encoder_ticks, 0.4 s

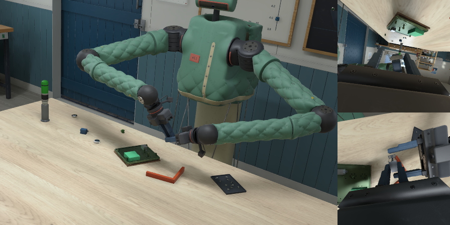R joints 80 23 -91 102 105 -66 79, 648 160 160, -31 43 -85, 16 90 40, 20. L joints 58 63 -75 113 135 -51 -80, 639 173 147, -15 -90 -42, 99 -17 1, 58. Torso joints 671. Base. Camera 2083 1066 898, -79 -51 -35, -57 82 9
2958,2306,1018,3207,3239,1298,2944,20,2703,2761,1193,3328,3582,1468,1134,58,671,0,0,2048

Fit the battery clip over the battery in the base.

2959,2307,1018,3208,3240,1297,2945,15,2741,2798,1179,3340,3550,1437,1165,58,670,0,0,2048
